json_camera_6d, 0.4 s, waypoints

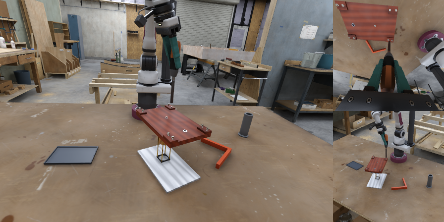R 28 -160 586, 23 82 53, -50 -37 79, 29. Camera 407, 7 -92 -38
{"arm": {"position": [0.028, -0.160, 0.586], "rotation": [-0.834, 0.448, -0.321, -0.499, -0.367, 0.785], "gripper": 0.029}}

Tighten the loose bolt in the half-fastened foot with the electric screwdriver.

{"arm": {"position": [0.025, -0.169, 0.596], "rotation": [-0.840, 0.448, -0.306, -0.487, -0.373, 0.790], "gripper": 0.000}}
